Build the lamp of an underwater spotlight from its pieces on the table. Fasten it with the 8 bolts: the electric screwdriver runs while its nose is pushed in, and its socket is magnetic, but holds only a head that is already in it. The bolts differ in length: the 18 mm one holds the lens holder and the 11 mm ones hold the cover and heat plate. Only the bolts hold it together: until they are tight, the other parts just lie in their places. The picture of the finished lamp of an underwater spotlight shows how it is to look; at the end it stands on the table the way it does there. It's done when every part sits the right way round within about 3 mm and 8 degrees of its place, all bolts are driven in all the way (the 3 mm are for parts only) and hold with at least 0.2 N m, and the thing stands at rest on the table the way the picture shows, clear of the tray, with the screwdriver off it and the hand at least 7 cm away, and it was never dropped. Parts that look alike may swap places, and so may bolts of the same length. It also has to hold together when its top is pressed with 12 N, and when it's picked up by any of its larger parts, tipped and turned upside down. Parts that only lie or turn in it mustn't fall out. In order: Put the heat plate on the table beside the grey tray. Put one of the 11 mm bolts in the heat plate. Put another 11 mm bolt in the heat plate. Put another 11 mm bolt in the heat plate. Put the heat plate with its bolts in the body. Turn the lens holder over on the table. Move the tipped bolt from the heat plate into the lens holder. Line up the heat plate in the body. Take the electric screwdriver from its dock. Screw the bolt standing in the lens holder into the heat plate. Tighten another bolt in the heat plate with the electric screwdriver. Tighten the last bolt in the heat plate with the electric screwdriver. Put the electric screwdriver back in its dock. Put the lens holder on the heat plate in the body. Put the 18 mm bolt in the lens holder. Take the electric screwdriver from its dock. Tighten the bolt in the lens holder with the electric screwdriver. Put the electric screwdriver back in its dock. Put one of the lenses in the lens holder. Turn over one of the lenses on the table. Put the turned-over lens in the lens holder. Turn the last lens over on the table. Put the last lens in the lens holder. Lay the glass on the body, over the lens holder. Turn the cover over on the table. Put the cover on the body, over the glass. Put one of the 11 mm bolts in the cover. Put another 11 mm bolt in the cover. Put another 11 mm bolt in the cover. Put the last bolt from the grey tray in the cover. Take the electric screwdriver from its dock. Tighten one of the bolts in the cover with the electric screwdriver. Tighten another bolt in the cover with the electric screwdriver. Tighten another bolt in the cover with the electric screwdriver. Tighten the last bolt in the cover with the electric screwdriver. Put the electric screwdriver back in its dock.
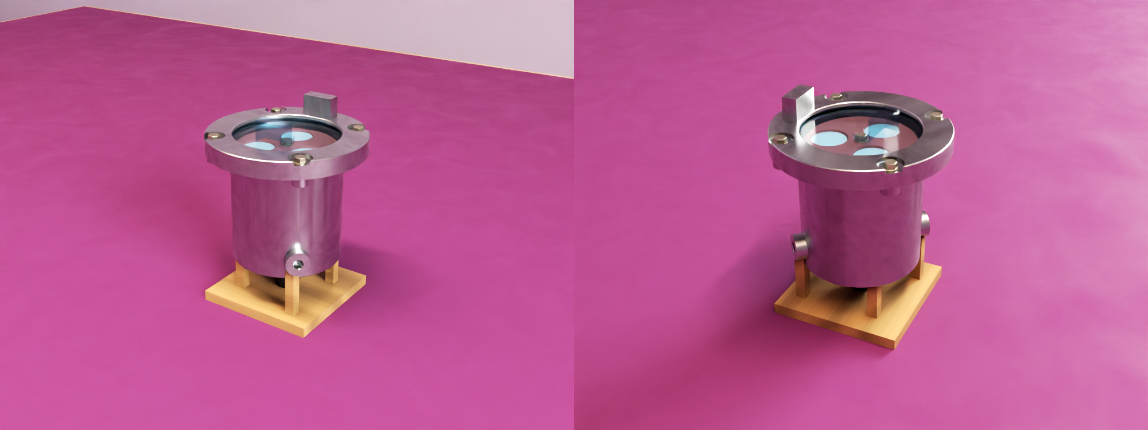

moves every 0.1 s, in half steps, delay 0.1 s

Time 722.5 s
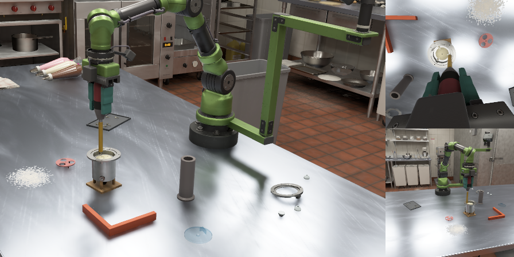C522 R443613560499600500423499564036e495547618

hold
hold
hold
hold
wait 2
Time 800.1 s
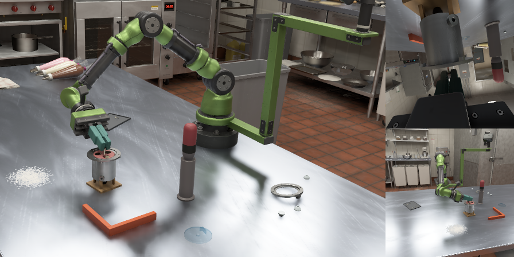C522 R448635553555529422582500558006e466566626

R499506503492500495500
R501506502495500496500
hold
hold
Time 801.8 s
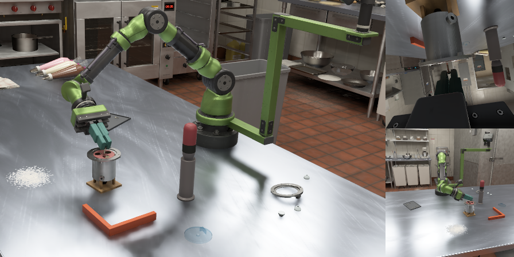C522 R448635553552546428582500558006e473560623

R501502497524500518500
R501502497519500514500
R501504497513500509500
R499506498
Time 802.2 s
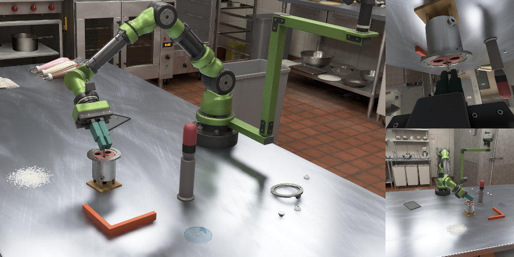C522 R448635552546561435582500558006e478556621

hold
R499504498500500500500
R501502497
R503502498
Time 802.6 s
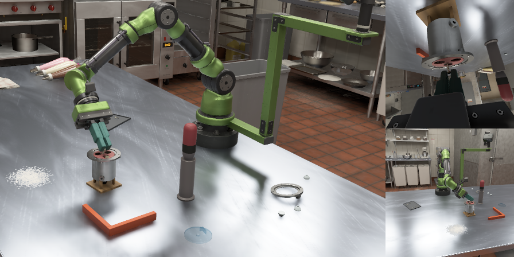C522 R448636552546562436582500558006e478557620

R506502501
R506502501
R503500501
R502500499
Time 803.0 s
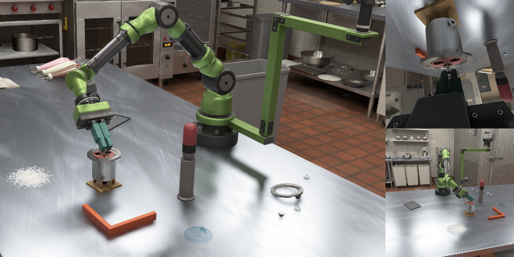C522 R449636552546562436582500558006e478556620

R498500497
hold
R499500498
R502500499
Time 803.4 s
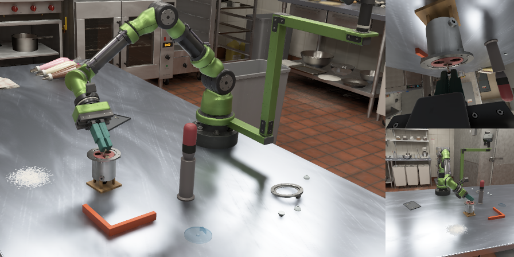C522 R449636551546562436581500558006e478557620

R504500500
hold
R502500499
R501500497
R500500496
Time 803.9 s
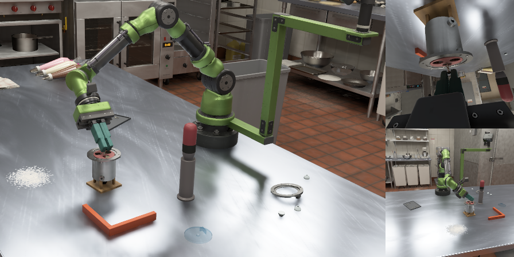C522 R449636551545562436582500558006e478556620

R500500496498500497500
R499500498492500495500
R498500504488500493500
R499500506488500493500
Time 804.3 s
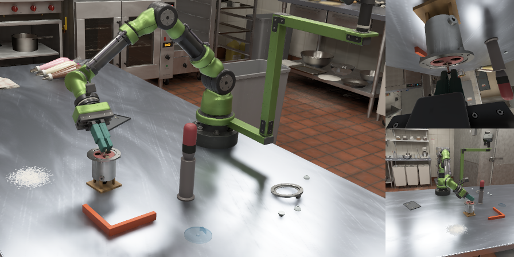C522 R449636551547559434582500558006e477557620

R499502506490500492500
R498502504490500492500
R498502504490500492500
R498504504491500494500
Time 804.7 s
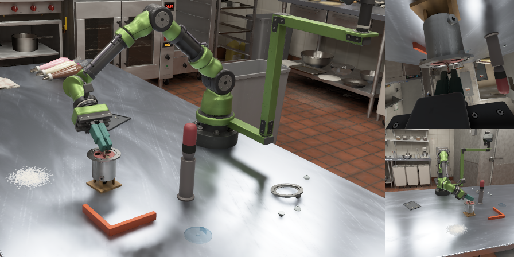C522 R449635552550550429582500558006e474560622

R498504504491500494500
R498504504491500494500
R498504504491500494500
R498504504491500494500
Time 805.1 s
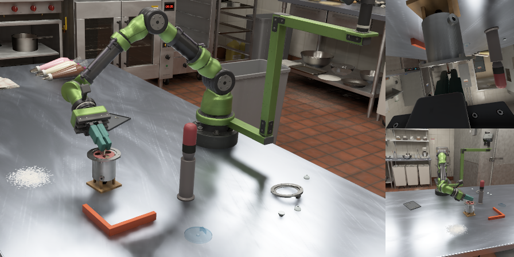C522 R448635552553540425581500558006e470563624

R498506504491500494500
R498506504491500494500
R498506504491500494500
R498506504491502494500
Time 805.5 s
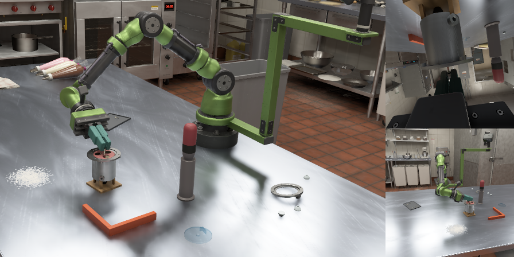C522 R448635553555532423581500558006e467565626

R498506504492502495500
R499508506495500496500
R498508504496500498500
R499508503
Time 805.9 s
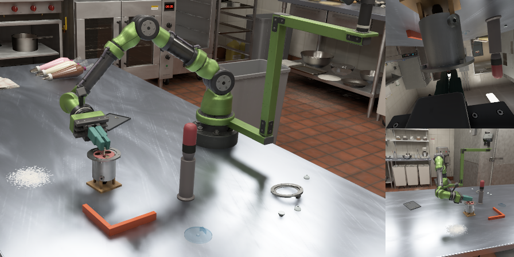C522 R447634553556523420582500557006e464568627

hold
hold
R499508503503498501500
hold
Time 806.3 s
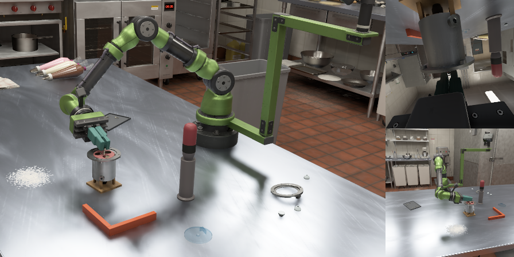C522 R447634553556521420582500557006e464569627

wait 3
R499504503
R499500503504500502500
R501498502508500505500
R502496499513500509500
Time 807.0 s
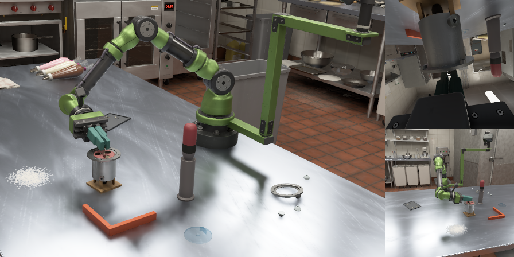C522 R447634554556523421582500558006e465568627

R502498496519500514500
R504502495522500516500
R504504495525500517500
R502504496525500517500
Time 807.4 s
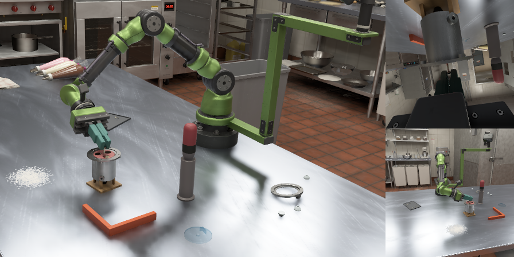C522 R448634553554538425581500558006e469563625

R502502496525500517500
R501502497524500518500
R501502497518500512500
R502504499509500506500
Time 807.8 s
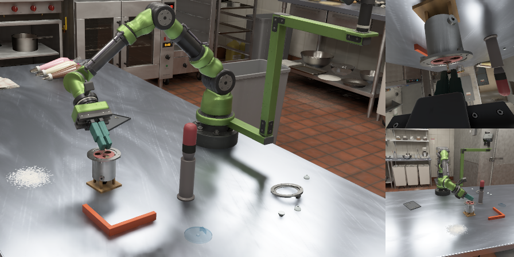C522 R448635552547558434582500558006e477557621

R503506501
R503504501
R502502499
hold
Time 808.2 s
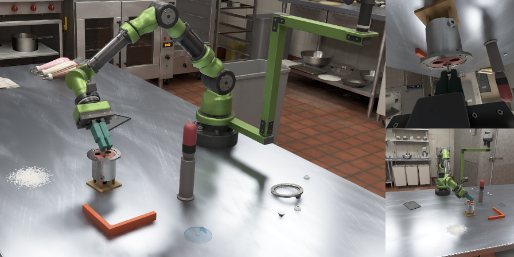C522 R449636552545562436582500558006e478556621

R501500497
R498500497
R498500497
hold
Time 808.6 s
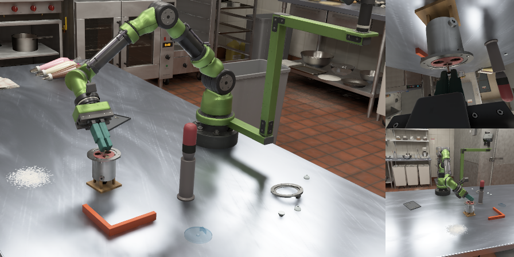C522 R448636551546562436582500558006e478557620

R503500501
R504502502
R503500501
hold
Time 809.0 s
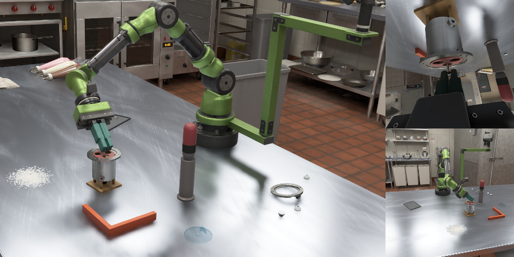C522 R449636552545562436582500558006e478556620

R499500498
R498502497
R498502497
R501500497
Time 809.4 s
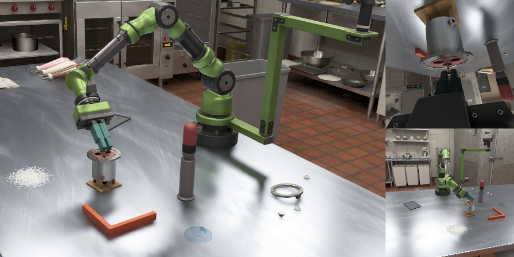C522 R449636551546562436582500558006e478557620

R503502498
R504502500
R504500502495500496500
R501500502493500493500
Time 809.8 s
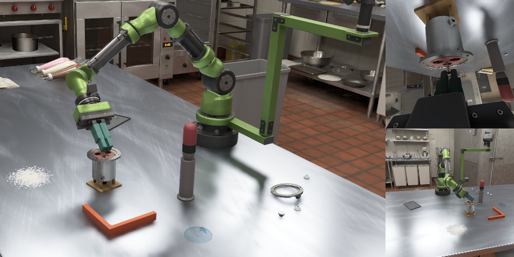C522 R449636551545561435582500558006e478556620

R498500501490500492500
R497500502487500491500
R497502502487500491500
R496502500488500493500
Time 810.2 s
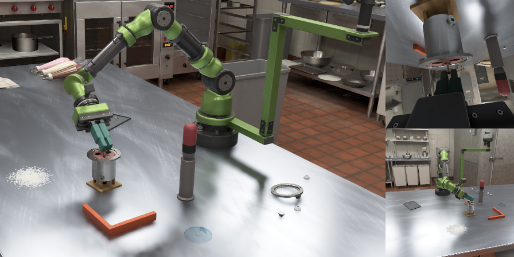C522 R449635552550551430582500558006e474559622

R497502502491500494500
R497502502491500494500
R497504502490500495500
R497504502490500495500
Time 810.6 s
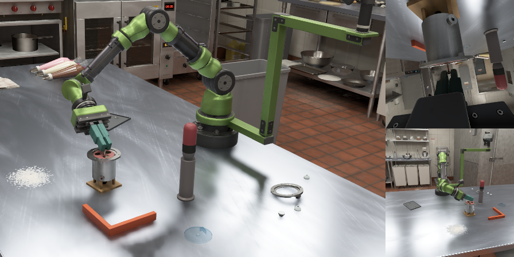C522 R448635552553543426581500558006e471562624

R497504502490502492500
R497504502490502492500
R497504502490500495500
R497506502490500495500
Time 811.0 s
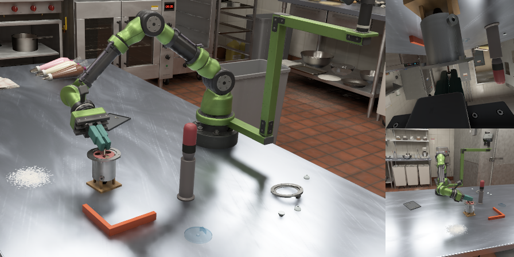C522 R448635553554534423582499558006e468564625

R498506504491500494500
R498506504492500495500
R498506504492500495500
R498506504493500497500
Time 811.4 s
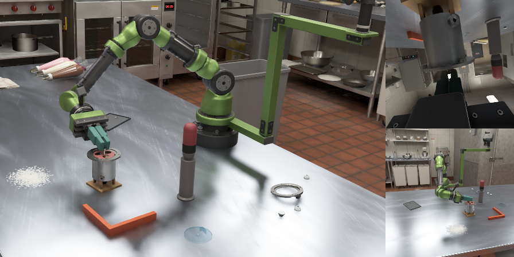C522 R447635553556525421582500558006e465567627

R499506503
R499506503500500500500
hold
hold
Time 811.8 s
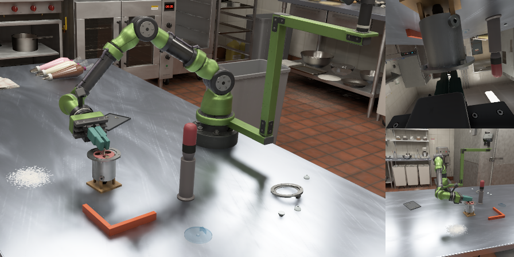C522 R447635553556521420582500558006e464569628

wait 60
R501504502
R501500502
R500498500508500505500
R502496499513500509500
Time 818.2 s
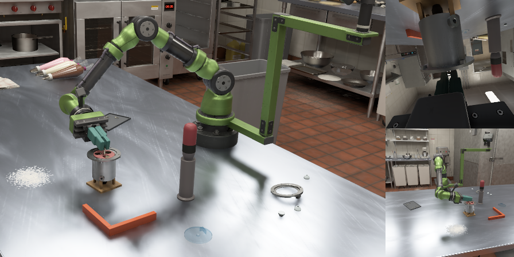C522 R447634553556524421582500558006e465568627

R502498496518500512500
R504502495522500516500
R504504495525500517500
R502506496525500517500
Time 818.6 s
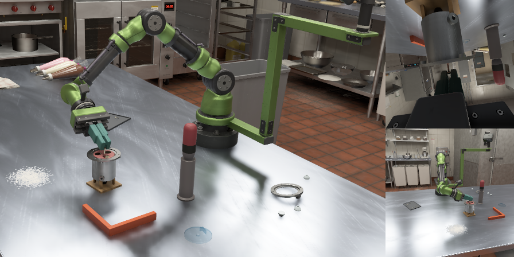C522 R448635553553540425582500558006e469563625

R502504496525500517500
R502502496525500517500
R501502497518500512500
R499504498509500506500
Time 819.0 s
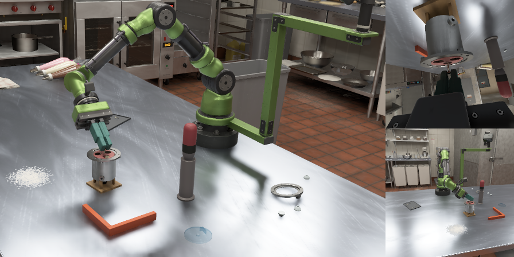C522 R448635552546560435582500558006e478557621

R499506498
hold
R501502497
hold
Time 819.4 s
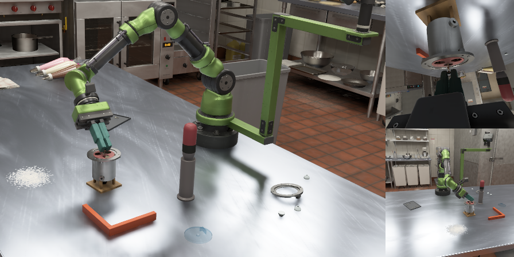C522 R448636551546562436582500558006e478557620

R503502501
R506502501
R506500501
hold
R503500498
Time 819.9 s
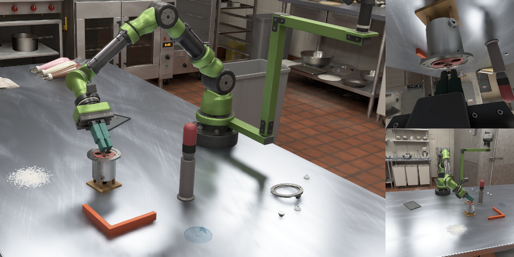C522 R449636552545562435582500557006e478556620

R500500496
hold
R501500497
R503502498
